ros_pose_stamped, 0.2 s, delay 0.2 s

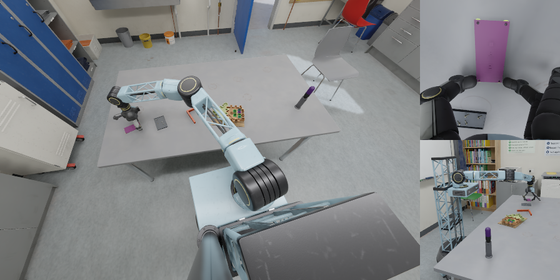R 737 537 11, 0 0 -100, 97 26 0, 51, tips 0 -38 161, 30 124 157, 0 36 164, -30 125 156. Base. Camera 3 186 880, 47 -13 -88, -26 -96 0
pose: {position: {x: 0.7367, y: 0.5371, z: 0.0114}, orientation: {x: -0.610, y: -0.793, z: 0.000, w: 0.000}}
gripper: {position: 0.0514}
thumb: {thumb_x: 0.0000, thumb_y: -0.0383, thumb_z: 0.1607}
index: {index_x: 0.0303, index_y: 0.1244, index_z: 0.1572}
middle: {middle_x: 0.0000, middle_y: 0.0364, middle_z: 0.1638}
ring: {ring_x: -0.0303, ring_y: 0.1249, ring_z: 0.1565}
base: {forward: 0.0000, left: 0.0000, turn_left: 0.000}

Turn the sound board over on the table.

pose: {position: {x: 0.7363, y: 0.5355, z: 0.0096}, orientation: {x: -0.610, y: -0.793, z: 0.000, w: 0.000}}
gripper: {position: 0.0519}
thumb: {thumb_x: 0.0000, thumb_y: -0.0386, thumb_z: 0.1608}
index: {index_x: 0.0303, index_y: 0.1244, index_z: 0.1573}
middle: {middle_x: 0.0000, middle_y: 0.0366, middle_z: 0.1639}
ring: {ring_x: -0.0303, ring_y: 0.1250, ring_z: 0.1564}
